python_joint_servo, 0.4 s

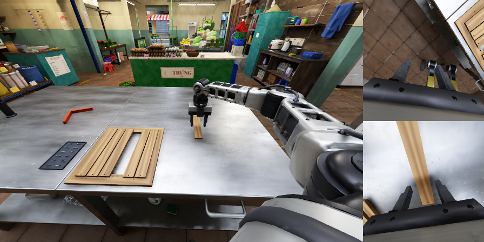R joints 76 58 -80 72 -97 86 -131, 506 -412 797, 1 -1 -100, -57 -82 0, 58. L joints 80 61 -64 114 -87 108 -128, 390 270 932, 0 0 -100, 0 -100 0, 60. Torso joints 316. Base. Head -33 36. Camera 113 -48 1205, 68 -44 -59, -55 -84 0
right.servo_j([1.320, 1.005, -1.395, 1.262, -1.694, 1.493, -2.280])
right.gripper.move(0.058)
left.servo_j([1.395, 1.071, -1.112, 1.996, -1.521, 1.882, -2.227])
left.gripper.move(0.060)
torso.move(0.316)
base.move(0.000, 0.000, 0.000)
head.move(-0.579, 0.632)

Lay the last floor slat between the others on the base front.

right.servo_j([1.291, 0.990, -1.402, 1.240, -1.701, 1.457, -2.285])
head.move(-0.577, 0.632)
